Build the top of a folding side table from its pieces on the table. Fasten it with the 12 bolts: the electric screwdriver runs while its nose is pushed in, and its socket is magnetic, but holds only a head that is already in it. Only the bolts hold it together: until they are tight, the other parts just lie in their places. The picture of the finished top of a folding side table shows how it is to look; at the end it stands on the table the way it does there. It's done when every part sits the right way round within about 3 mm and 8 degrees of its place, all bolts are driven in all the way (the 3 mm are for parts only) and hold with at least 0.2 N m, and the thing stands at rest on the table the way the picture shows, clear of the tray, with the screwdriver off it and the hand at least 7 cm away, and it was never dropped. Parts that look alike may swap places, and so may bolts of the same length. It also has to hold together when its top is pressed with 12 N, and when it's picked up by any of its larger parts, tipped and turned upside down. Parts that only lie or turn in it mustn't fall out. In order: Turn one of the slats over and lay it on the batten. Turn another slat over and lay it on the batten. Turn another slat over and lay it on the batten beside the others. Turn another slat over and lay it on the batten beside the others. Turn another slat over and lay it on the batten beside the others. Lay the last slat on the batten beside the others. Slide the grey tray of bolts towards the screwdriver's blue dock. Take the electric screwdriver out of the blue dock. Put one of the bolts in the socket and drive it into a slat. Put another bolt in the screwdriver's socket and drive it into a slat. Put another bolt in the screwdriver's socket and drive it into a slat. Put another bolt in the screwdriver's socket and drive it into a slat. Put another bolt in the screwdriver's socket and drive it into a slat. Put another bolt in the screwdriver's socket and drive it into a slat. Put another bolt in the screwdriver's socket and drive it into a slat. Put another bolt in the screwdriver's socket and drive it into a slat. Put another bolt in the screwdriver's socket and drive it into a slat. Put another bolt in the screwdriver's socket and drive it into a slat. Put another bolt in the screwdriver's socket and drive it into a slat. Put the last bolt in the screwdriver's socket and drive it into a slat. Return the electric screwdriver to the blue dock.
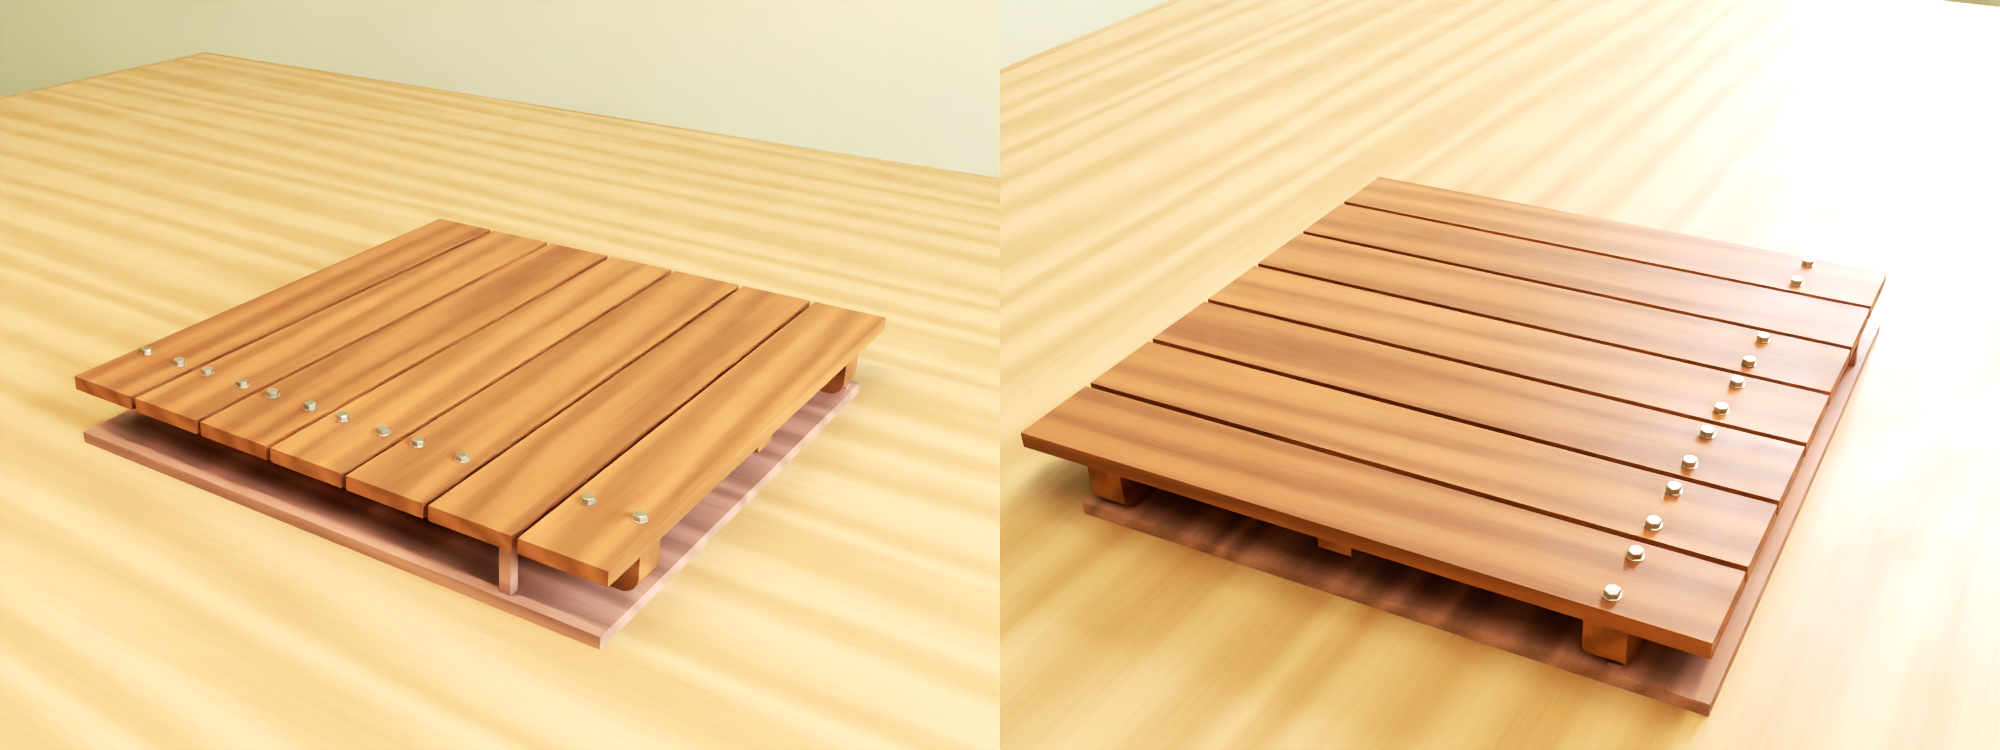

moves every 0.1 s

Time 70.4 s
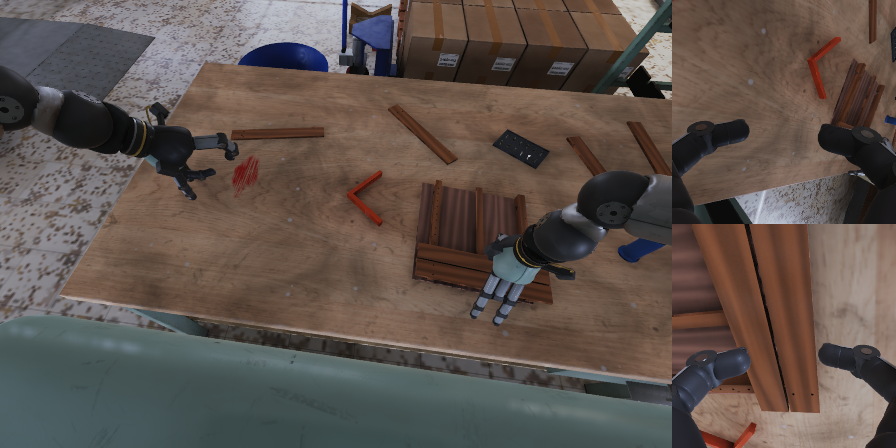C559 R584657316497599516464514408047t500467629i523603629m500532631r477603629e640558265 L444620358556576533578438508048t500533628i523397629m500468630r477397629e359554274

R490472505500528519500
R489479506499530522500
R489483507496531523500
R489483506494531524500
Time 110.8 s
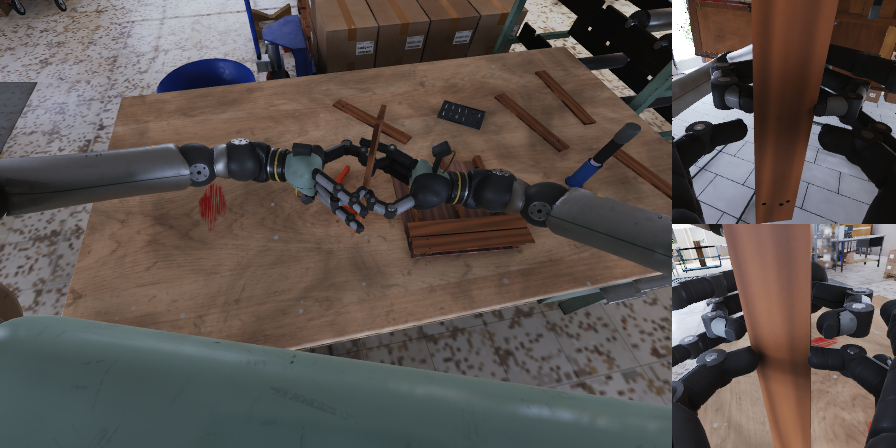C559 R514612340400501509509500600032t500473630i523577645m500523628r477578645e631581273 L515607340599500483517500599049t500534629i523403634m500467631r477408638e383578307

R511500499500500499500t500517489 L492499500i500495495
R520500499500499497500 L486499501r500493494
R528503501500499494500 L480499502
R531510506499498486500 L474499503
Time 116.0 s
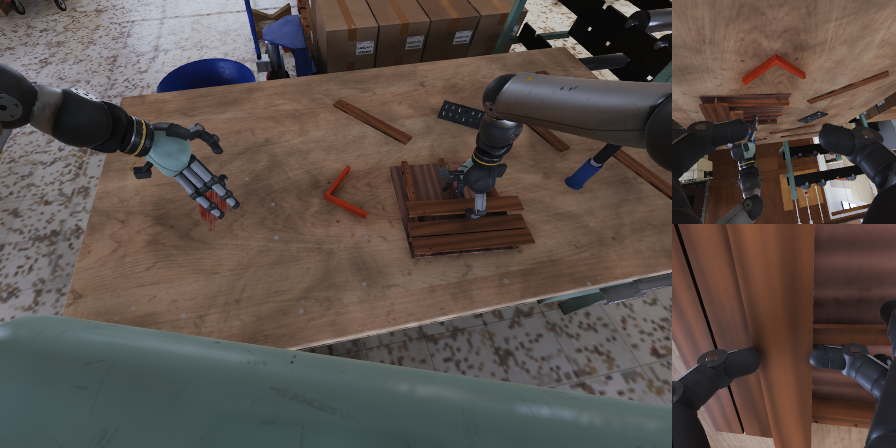C559 R585667363501599484491516598033t500474629i523577645m500525630r477578645e596556311 L444619357556576533473479594049t500534629i523398629m500467631r477398630e359555273

R501505499500501500500
R501505499
R501505498
R501504498
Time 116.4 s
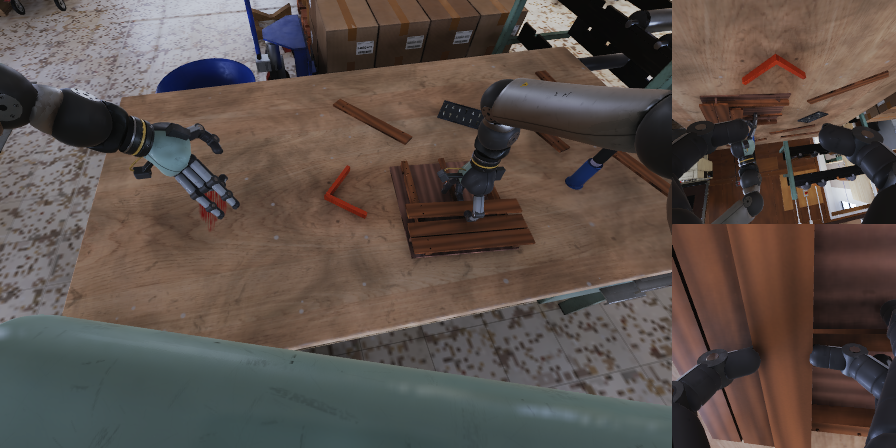C559 R585669363501599484491516598033t500474629i523577645m500525630r477578645e595558311 L444619357556576533473479594049t500534629i523398629m500467631r477398630e359555273

R501504498
R500504499
R500503499
R500502499m500478492
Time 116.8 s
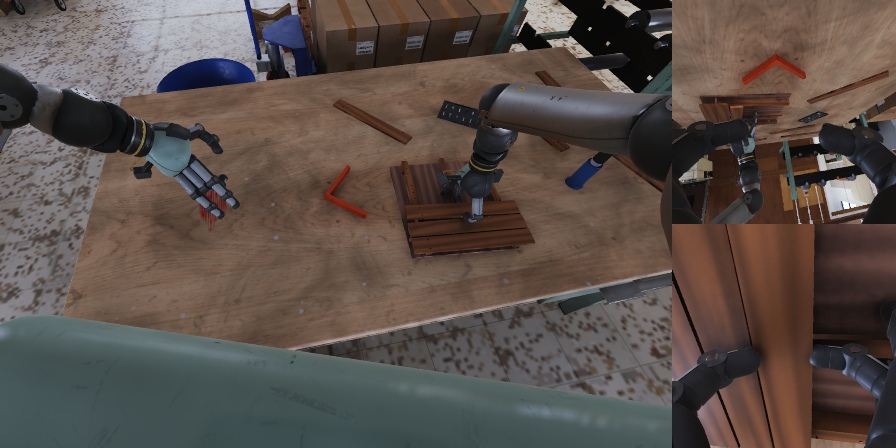C559 R585671363501599484491516598033t500474629i523577645m500525630r477578645e594560311 L444619357556576533473479594049t500534629i523398629m500467631r477398630e359555273

R501501499t500517488
R501501498e499507500
hold
hold
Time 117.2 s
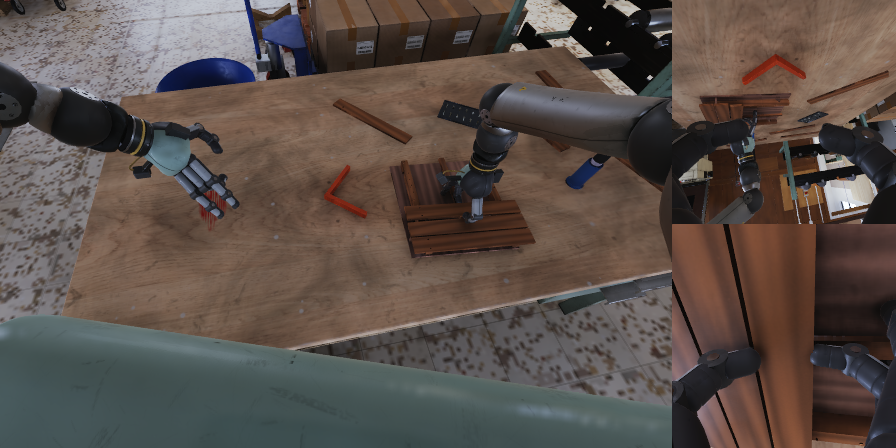C559 R585671363501599484491516598033t500474629i523577645m500525631r477578645e595561311 L444619357556576533473479594049t500534629i523398629m500467631r477398630e359555273

hold
hold
Rt500516489
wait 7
Rm500477490
R502500498
hold
hold
hold
hold
hold
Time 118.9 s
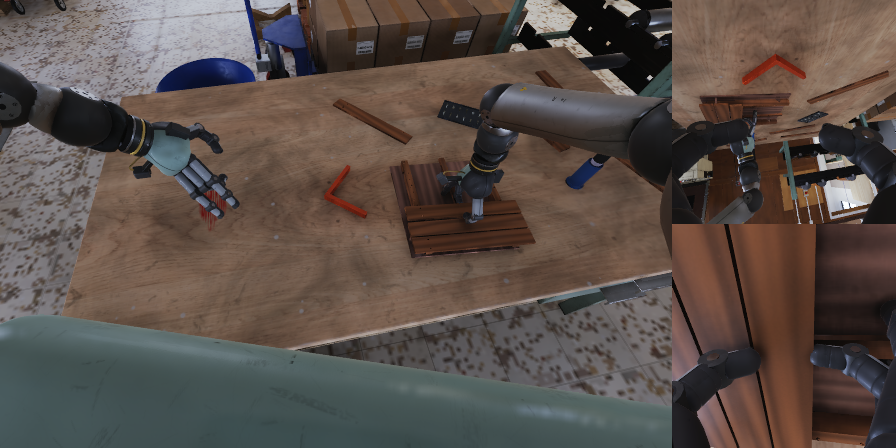C559 R585671363501599484491516598033t500474629i523577645m500525631r477578645e595561311 L444619358556576533473479594049t500534629i523398629m500467631r477398630e359555273

Re499507500
Le501499502
Rm500477491
hold
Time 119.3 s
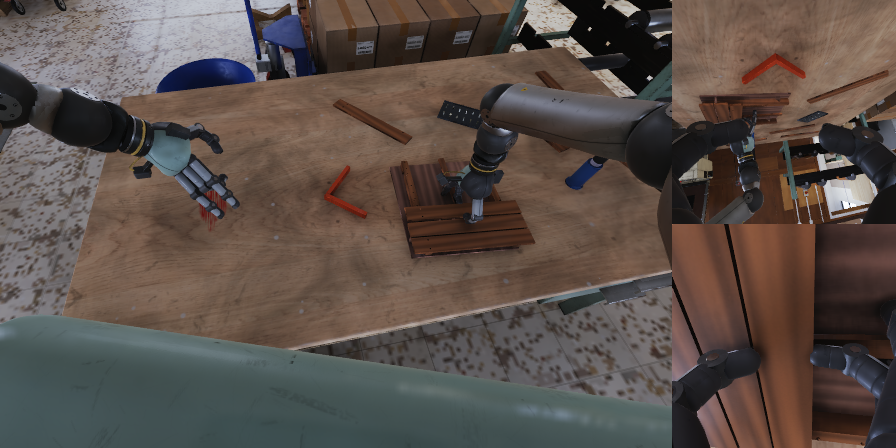C559 R585672363501599484491516598033t500474629i523577645m500525631r477578645e595562311 L444619357556576533474479594049t500534629i523398629m500467631r477398630e359555273

hold
hold
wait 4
R501500499500499500500
hold
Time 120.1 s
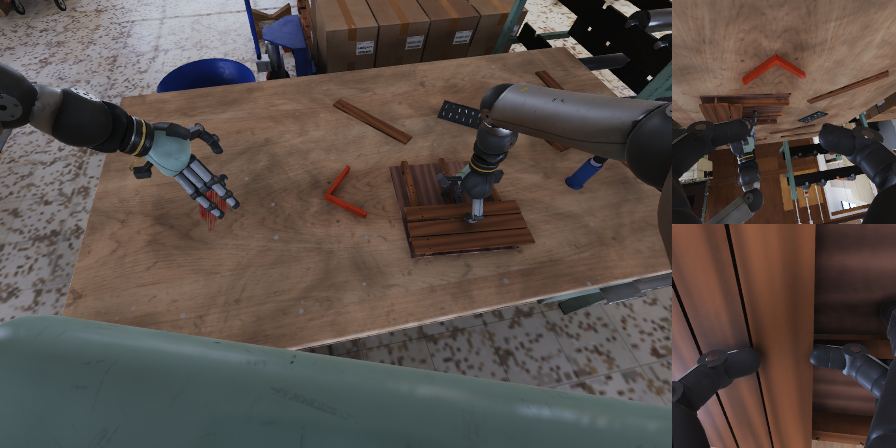C559 R585671363502599484491516598033t500474629i523577645m500525631r477578645e595562311 L444619358556576533473479594049t500534629i523398629m500467631r477398630e359555273

hold
hold
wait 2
Re499507500
hold
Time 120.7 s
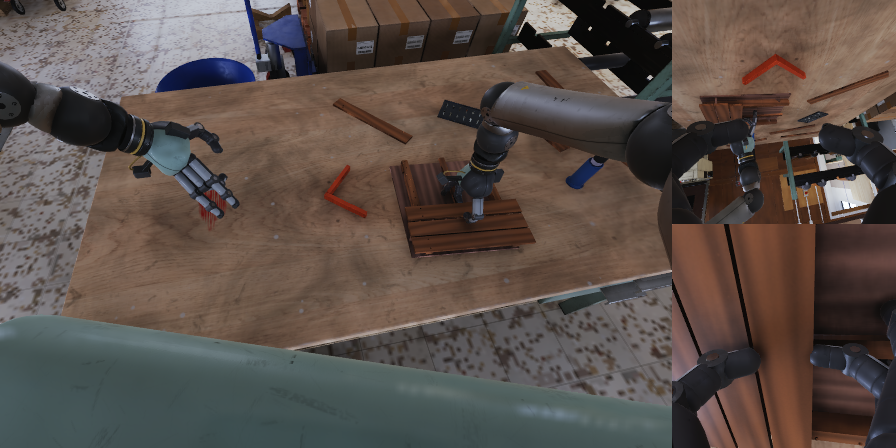C559 R585670364502599484491516598033t500474629i523577645m500525630r477578645e595562311 L444618358556576533473479594049t500534629i523398629m500467631r477398630e359554274

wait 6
Rt500516490m500478491
Rt500508496m500489497
Rt500499500m500499500
Rm500500501
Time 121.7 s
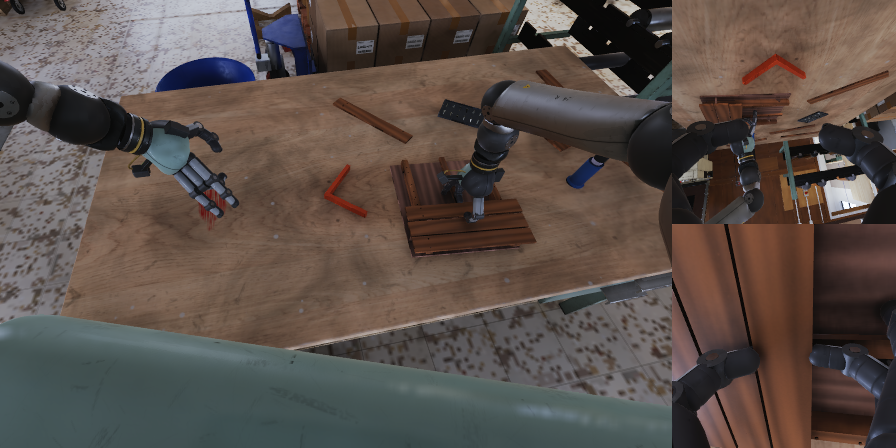C559 R585670364502599484491516598034t500473629i523577645m500525631r477578645e596562311 L444618358556576533473479594049t500534629i523398629m500467631r477398630e359554273

Rm500501500
Rt500500499
Rt500499499m500502500
Rt500494499i500503499m500507500r500503499
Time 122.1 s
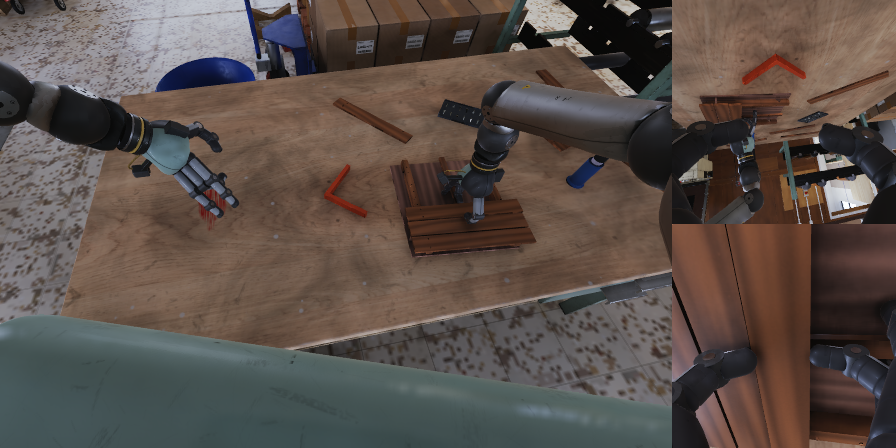C559 R585670363502599484491516598036t500472629i523577645m500525630r477578645e596562311 L444618358556576533473479594049t500534629i523398629m500467631r477398630e359554273

Rt500493500i500513493m500509500r500512493
Rt500495500i500514492m500509501r500517490
Rt500498500i500516490m500507501r500516490
Rt500501500i500512492r500513491
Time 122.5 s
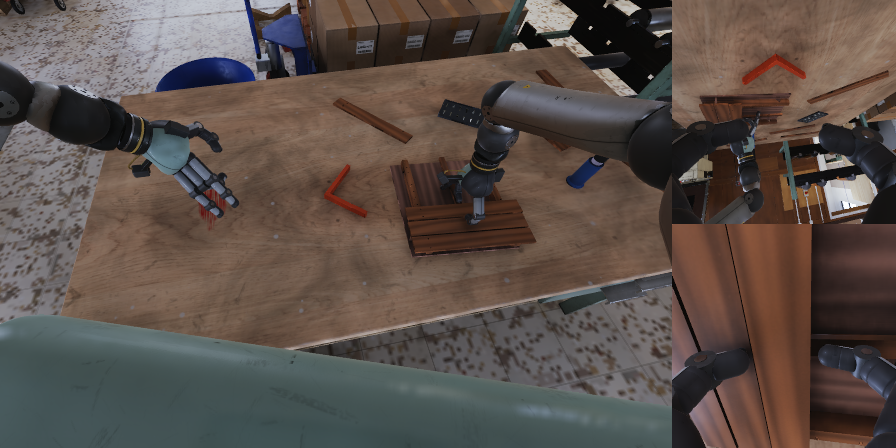C559 R585670363502599484491516598048t500466629i523593636m500532630r477595635e596562311 L444618358556576533473479594049t500534629i523398629m500467631r477398630e359554274

Ri500509493r500508494
R500499499i500507494r500506495
R500497499
R500497498
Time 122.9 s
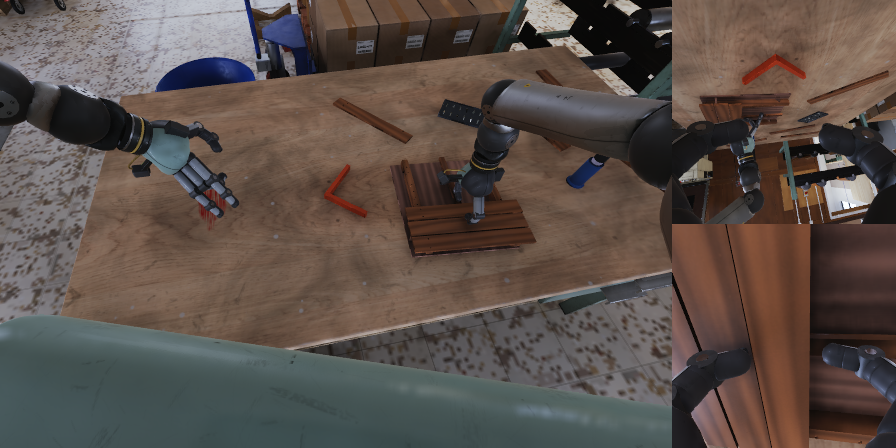C559 R585670363502599484491516598050t500467629i523601630m500535631r477602630e596562310 L444618358556576533473479594049t500534629i523398629m500467631r477398630e359554273

R501498498i500502499m500499501
Rm500496500 L501499498
hold
hold
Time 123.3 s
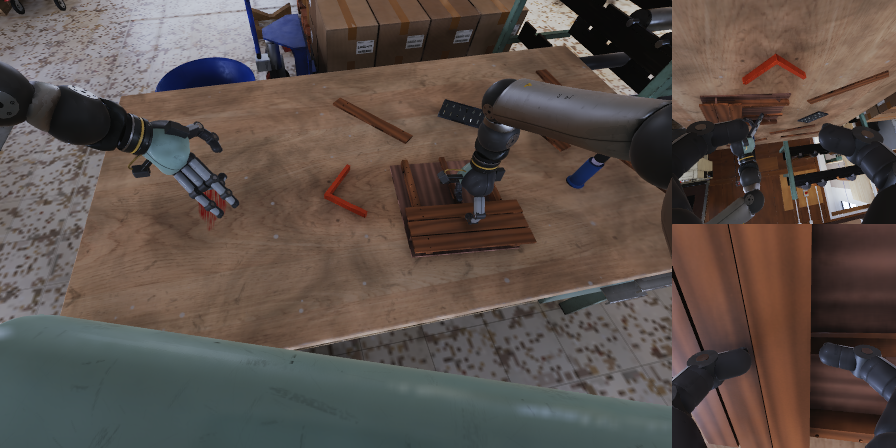C559 R585670363502599484491516598046t500467629i523603629m500532631r477602629e596561310 L444618357556576533473479594049t500534629i523398629m500467631r477398630e359554273

hold
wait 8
R501499498502500500500
R501498498504500501500m500499500
R502497498506500501500t500499500m500500499
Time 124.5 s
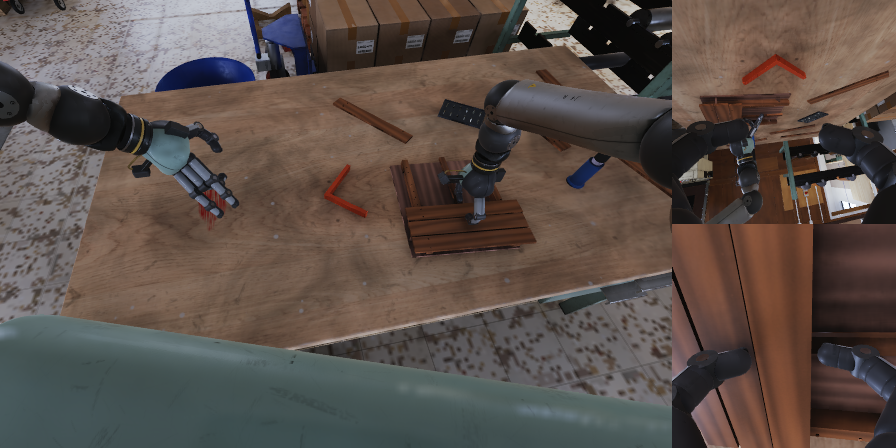C559 R585669363501599487490513599046t500468629i523603629m500531631r477602629e599561309 L444618357556576533473479594049t500534629i523398629m500467631r477398630e359554273

R502498498509501501500t500500501m500499500
R502500498509501501500t500499500m500501500
R502501498507500501500t500499500
R501503498504500501500
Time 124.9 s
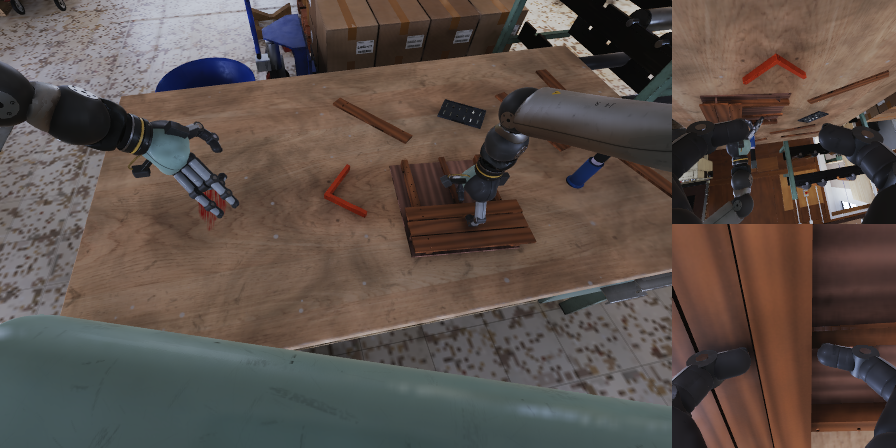C559 R586669363500600498491502600047t500467629i523603629m500531631r477602629e608559304 L444618357556576533474479594049t500534629i523398629m500467631r477398630e359554273

R500505498502500501500
R500499499500500500500
hold
hold
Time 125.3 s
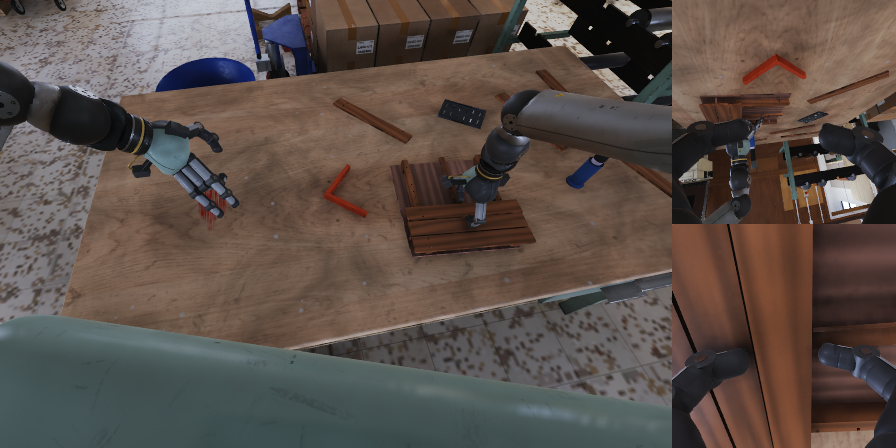C559 R586670363500600499491501600048t500466629i523603629m500532631r477602629e609560303 L444618358556576533474479594049t500534629i523398629m500467631r477398630e359555274

hold
hold
hold
hold
R500500499501500500500
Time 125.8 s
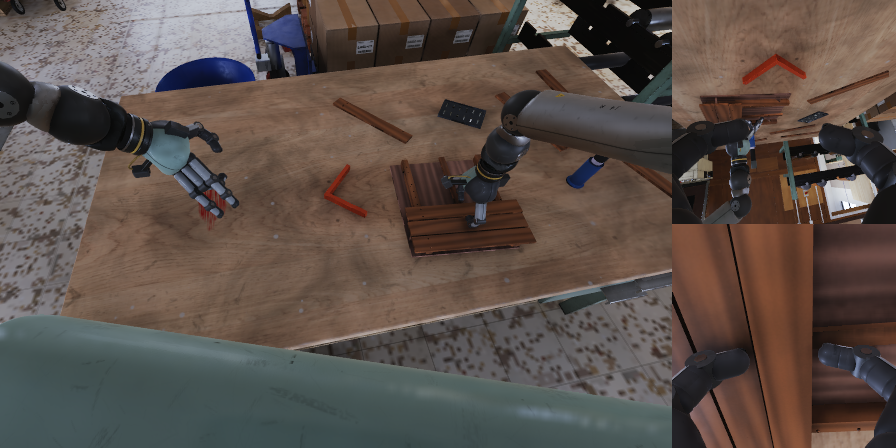C559 R586670363500600499491501600048t500466629i523603629m500532631r477602629e609560303 L444618357556576533473479594049t500534629i523398629m500467631r477398630e359554273

hold
Rt500503500m500496500
Rt500504500m500495500
Rm500495500
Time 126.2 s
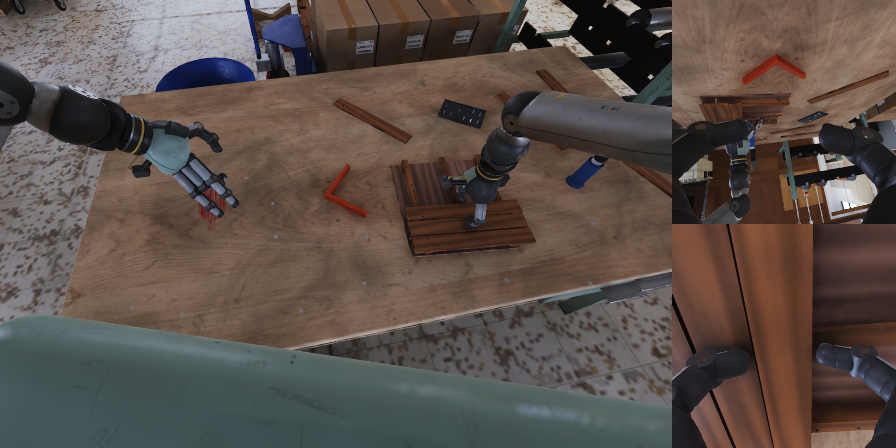C559 R586670363500600500491500600044t500468629i523603629m500529631r477602629e609560303 L444618357556576533473479594049t500534629i523398629m500467631r477398630e359554273

Rt500505500m500495500
Rt500506500m500495500
hold
Rm500499500
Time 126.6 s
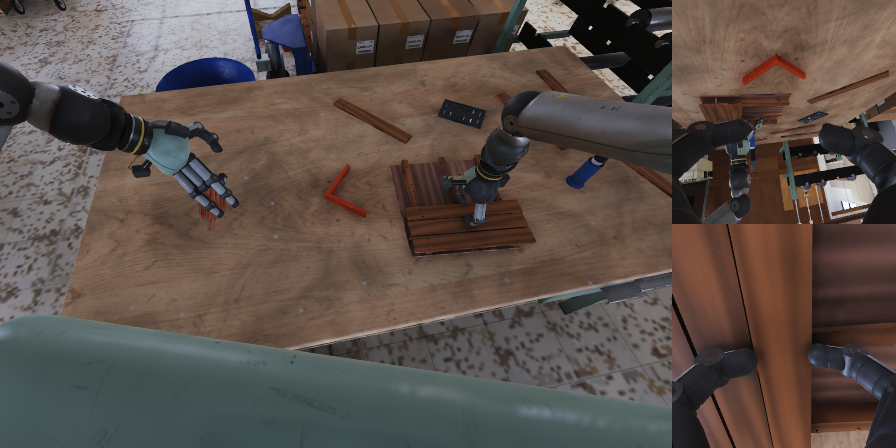C559 R586670363500600500491500600035t500472629i523603629m500525631r477602629e609560303 L444618357556576533473479594049t500534629i523398629m500467631r477398630e359554274

R501500499t500500499i500499501m500497499r500499501
Rt500501499i500496503m500495498r500494505
R501500499i500494505m500494498
Rt500502500i500494505r500494505
Ri500494505r500494505
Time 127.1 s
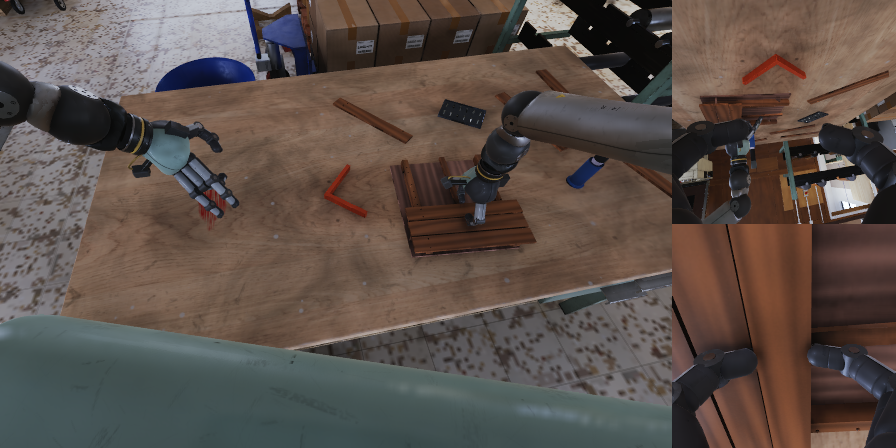C559 R586670363500600500491500600035t500472628i523598633m500524631r477598633e609560303 L444618357556576533473479594049t500534629i523398629m500467631r477398630e359554273

Ri500494505r500493505
Ri500496503
Ri500499501r500497502
Rr500497502
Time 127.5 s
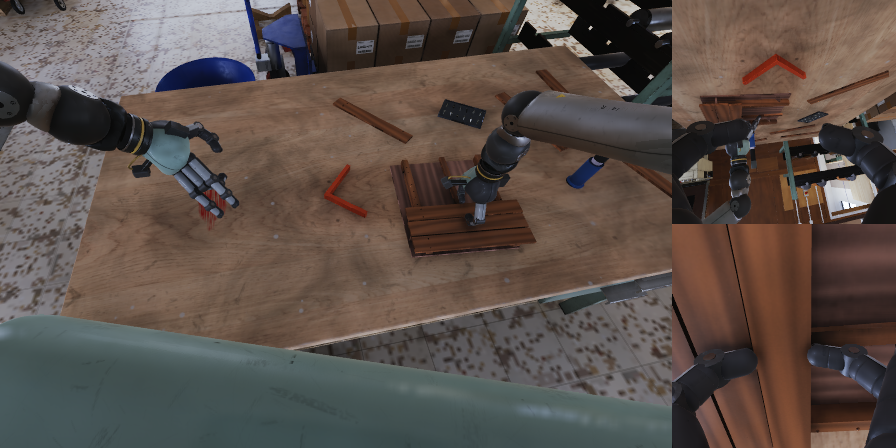C559 R586670363500600500491500600035t500472629i523592638m500524631r477590639e609560303 L444618357556576533474479594049t500534629i523398629m500467631r477398630e359554273

Rr500497502
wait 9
R500500499
R499500500
hold
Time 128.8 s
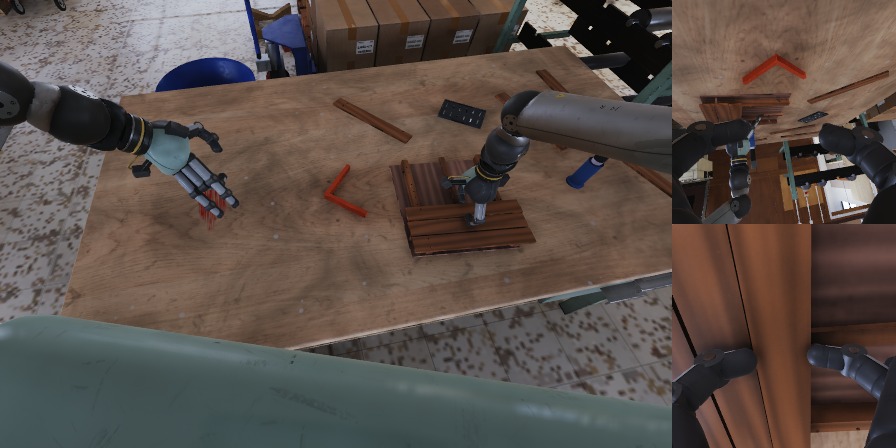C559 R585670363500600500491500600035t500472629i523593637m500524631r477588640e609560303 L444618357556576533473479594049t500534629i523398629m500467631r477398630e359554273

R498499500
hold
Rt500503499
hold
hold
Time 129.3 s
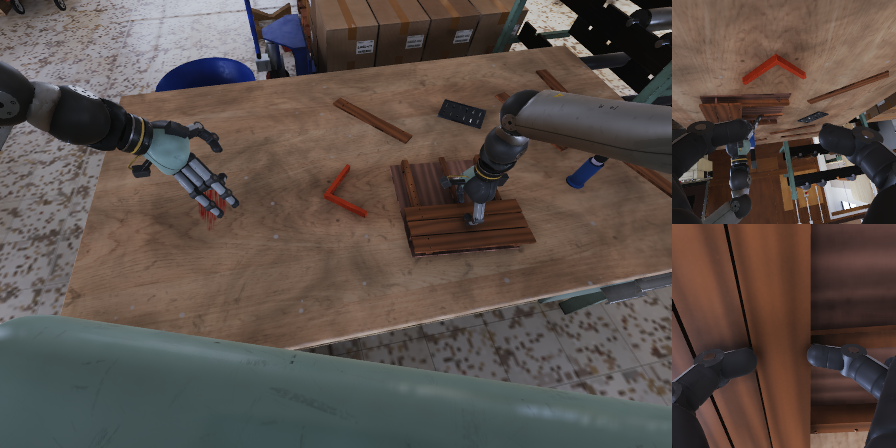C559 R585669363500600500491500600034t500472629i523593637m500524631r477588640e609560303 L444618357556576533474479594049t500534629i523398629m500467631r477398630e359554273

Re502512498
Le501500502
hold
hold
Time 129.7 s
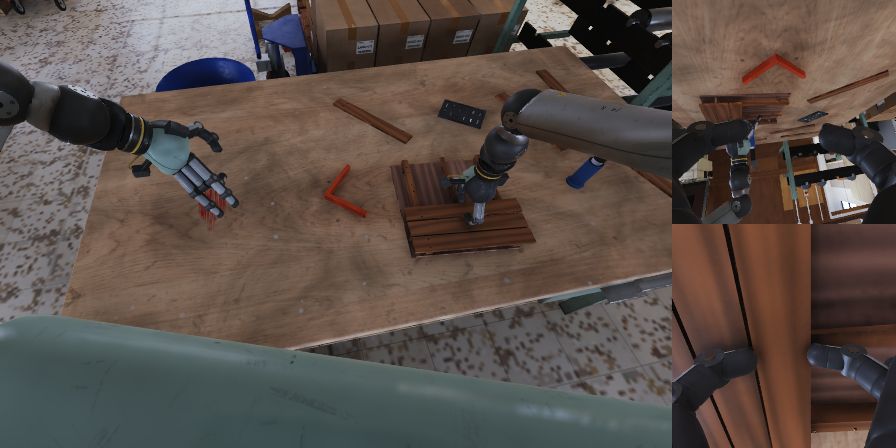C559 R585670364500600500491500600034t500472629i523593637m500524631r477588640e609562303 L444618357556576533474479594049t500534629i523398629m500467631r477398630e359554273

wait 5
Rt500502499m500497499
Rt500501500m500499500
Rt500499500m500501500
hold
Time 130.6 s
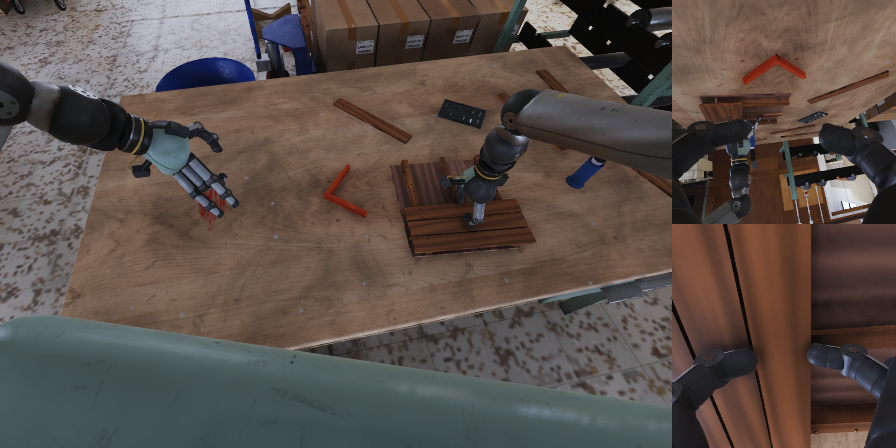C559 R585670364500600500491500600035t500472629i523593637m500524631r477588640e609562303 L444618357556576533473479594049t500534629i523398629m500467631r477398630e359554273

Rt500498500m500502500
Rt500496500i500505496m500505500r500507495
Rt500496500m500506500r500511492
Rr500512491
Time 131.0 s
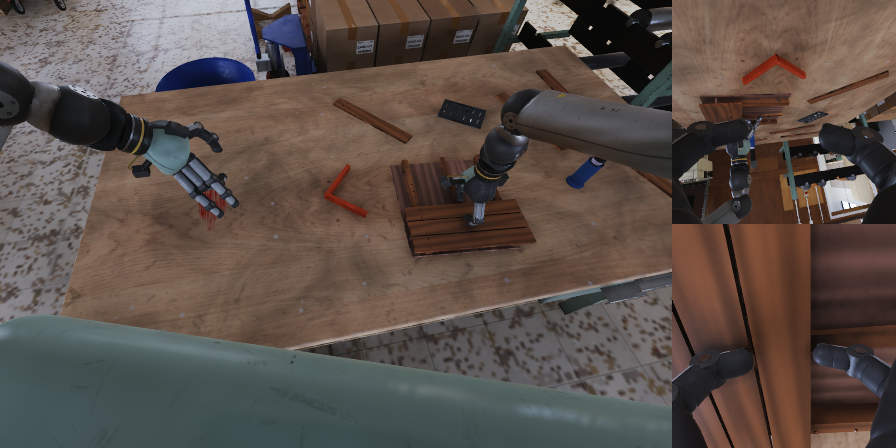C559 R585669364500600500491500600043t500469629i523596635m500529631r477595635e609562303 L444618357556576533473479594049t500534629i523398629m500467631r477398630e359554273

Ri500504497r500509493
Ri500504497
Ri500504497
Ri500504496r500502499
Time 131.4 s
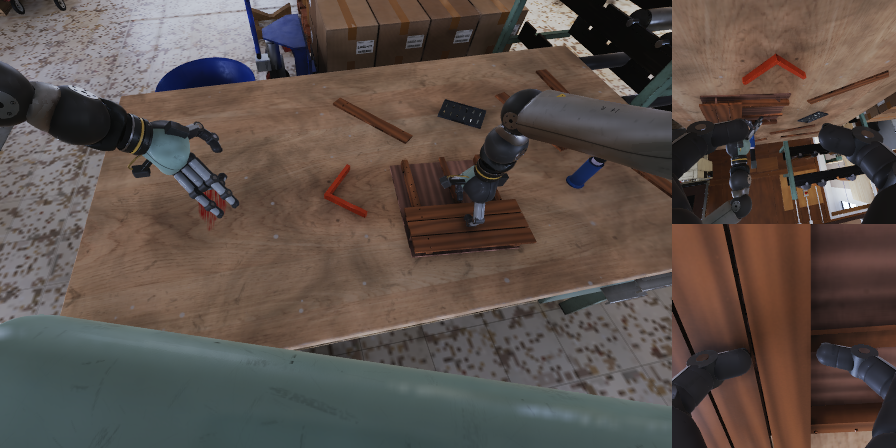C559 R585669364500600500491500600046t500467629i523599632m500531631r477601630e609562303 L444618357556576533473479594049t500534629i523398629m500467631r477398630e359554273

hold
R501497499i500503497
R501496499
Rr500501499
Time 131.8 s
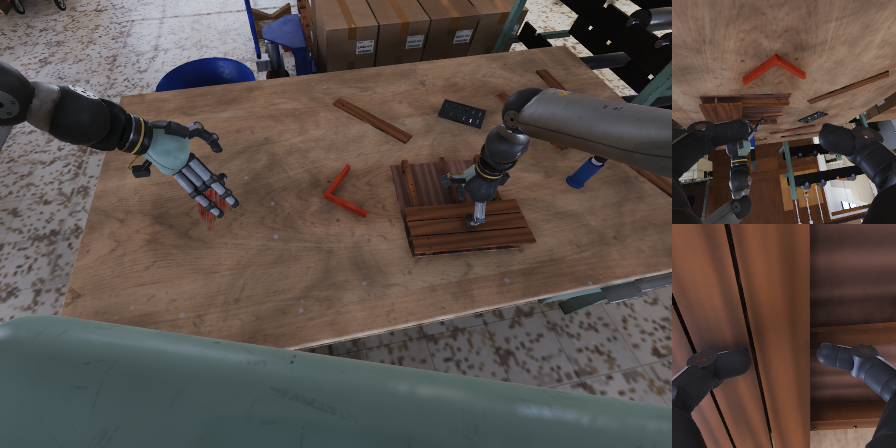C559 R585669364500600500491500600046t500467629i523602629m500531631r477601630e610561302 L444618357556576533473479594049t500534629i523398629m500467631r477398630e359554273

hold
hold
R500499499r500502498
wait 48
R501498498 L499499499499499500500
R501494498 L495500499497496499500
R500487499 L489502499493492499500
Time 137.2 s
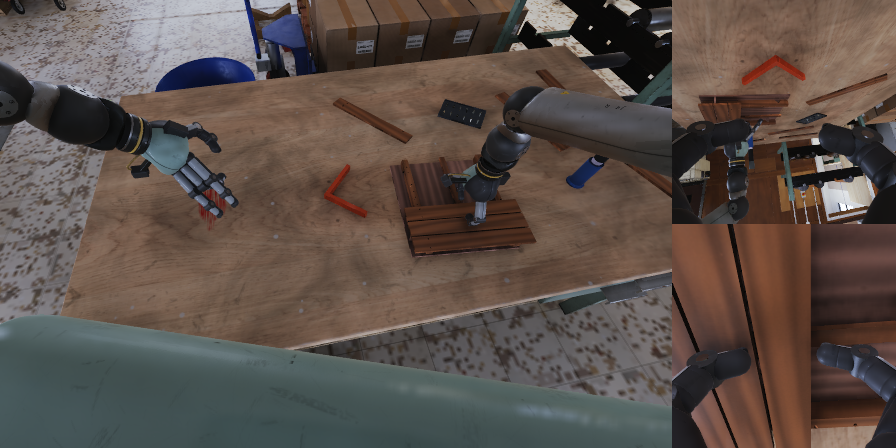C559 R585668363500600500491500600046t500467629i523602629m500531631r477601631e610561302 L443618357555577532471481594049t500534629i523398629m500467631r477398630e359554273

R499477499500500501500 L479507500488485498500
R498468497500501504500t500499500m500501499 L469511502482477497500
R494463492502502511500 L460514503478471496500
R489462487503503518500 L454516503475466496500
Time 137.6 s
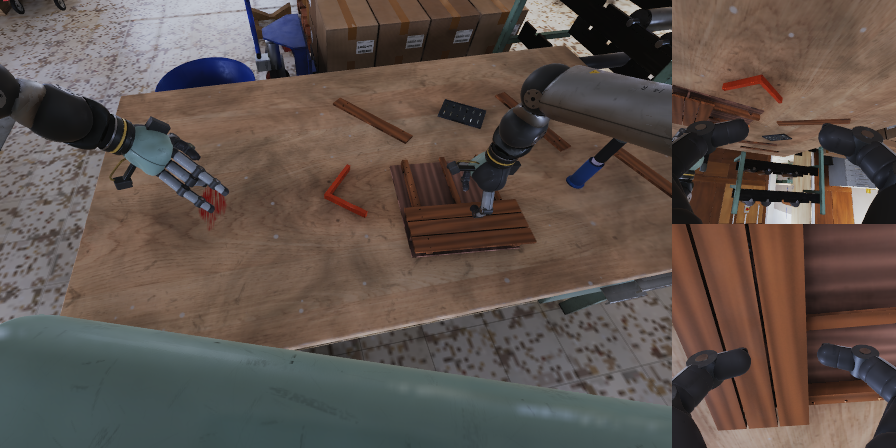C559 R584657363495600501492499600046t500467629i523602629m500531631r477601631e616555297 L432622358550581530447502585049t500534629i523398629m500467631r477398630e359554272

R486468482503503523500 L453517502475463497500
R484472481502504526500 L453517502476461498500
R484475481502504527500 L454516503478461499500
R483475482502504528500 L452517504479461500500
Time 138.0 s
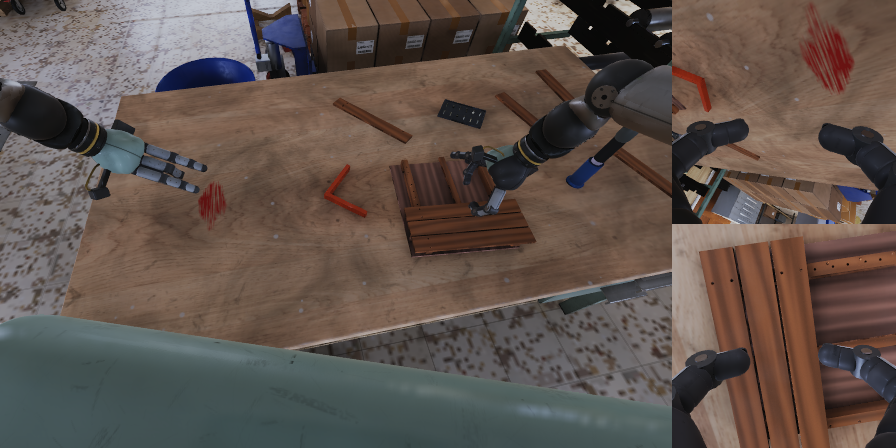C559 R576642355458591507500492600047t500467629i523602629m500532630r477601631e631557282 L408631360538590523410531530049t500534629i523398629m500467631r477398630e359555273

R483475482502503528500 L453517504480461501500
R483475482502503528500e518510466 L453517503482459501500
R482476482501503528500 L453517503483458502500
R482476482501503528500 L451518503484458503500
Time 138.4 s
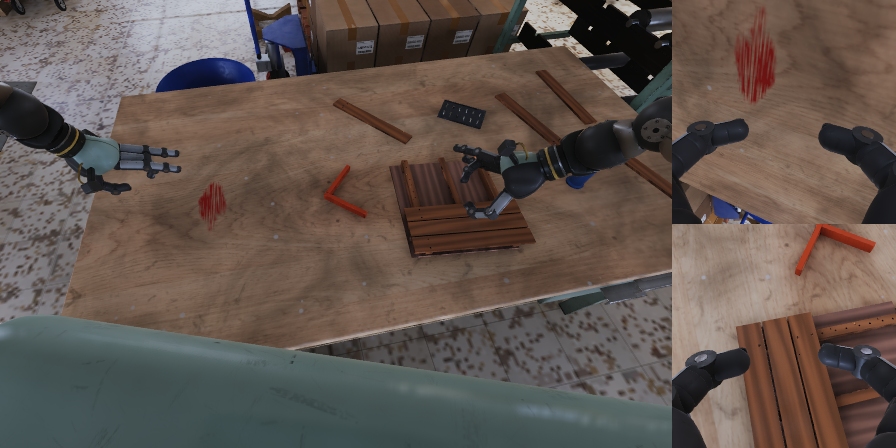C559 R567631348427567512508491599047t500467629i523602629m500532630r477601631e639562266 L387639362525595516411529464049t500534629i523398629m500467631r477398630e361556279

R482477482501503528500 L452518503486458503500
R482477482501502528500 L453518503488457504500
R482478482500501527500 L454517503489458505500
R484479483500501525500 L457516503491461506500e512503524
